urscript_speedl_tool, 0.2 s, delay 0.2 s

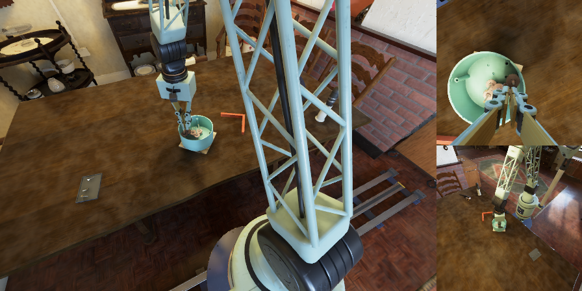R -148 574 570, 1 100 0, -98 1 19, 3. Base. Camera 670, 0 79 61, 100 0 0

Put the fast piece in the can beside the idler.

speedl(in_tool([-0.009, -0.003, -0.002, 0.00, 0.02, 0.25]), a=5)
rq_move(255)
set_base([0.000, 0.000, 0.00])
